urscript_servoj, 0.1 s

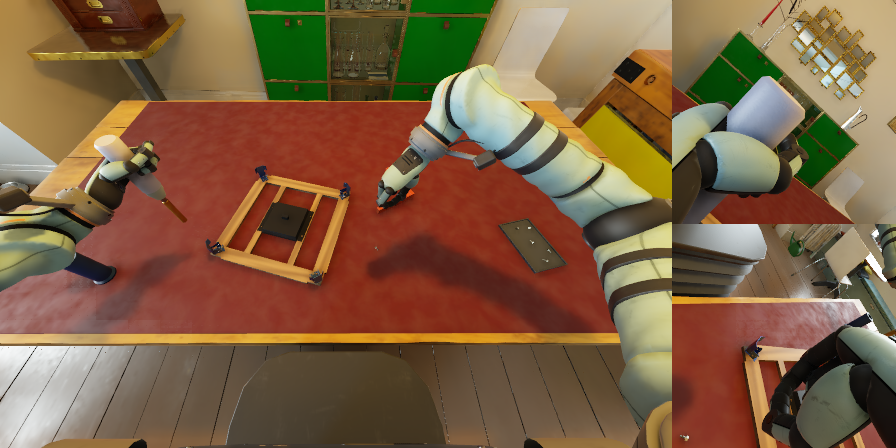R joints 69 52 -41 103 143 -106 -21, 443 -108 188, 0 0 -100, -46 89 0, 0, tips 15 35 90, 16 43 91, 5 38 52. L joints -14 87 9 127 75 16 86, 466 286 289, 35 -94 4, -94 -35 -3, 0, tips 30 -55 86, 16 -30 59, 4 -29 59. Torso joints 194. Base. Head 0 46. Camera 168 1 540, 55 0 -84, 0 -100 0
servoj([1.1998, 0.9030, -0.7126, 1.7902, 2.4935, -1.8490, -0.3705]) # right
rq_move(255) # right
set_thumb([0.015, 0.035, 0.090]) # right
set_index([0.016, 0.043, 0.091]) # right
set_middle([0.005, 0.038, 0.052]) # right
servoj([-0.2416, 1.5133, 0.1542, 2.2112, 1.3114, 0.2803, 1.5048]) # left
rq_move(255) # left
set_thumb([0.030, -0.055, 0.086]) # left
set_index([0.016, -0.030, 0.059]) # left
set_middle([0.004, -0.029, 0.059]) # left
set_torso([0.194])
set_base([0.000, 0.000, 0.0000])
set_head([-0.0019, 0.8023])

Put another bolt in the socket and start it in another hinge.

servoj([1.1520, 0.8788, -0.6981, 1.7888, 2.4500, -1.8524, -0.3854]) # right
rq_move(254) # right
set_thumb([0.015, 0.030, 0.090]) # right
set_index([0.015, 0.049, 0.092]) # right
set_middle([0.005, 0.036, 0.058]) # right
servoj([-0.2467, 1.5158, 0.1640, 2.2130, 1.3167, 0.2738, 1.5043]) # left
set_thumb([0.029, -0.060, 0.083]) # left
set_index([0.018, -0.038, 0.045]) # left
set_middle([0.005, -0.039, 0.047]) # left
set_base([0.000, 0.000, 0.0001])
set_head([-0.0044, 0.8019])
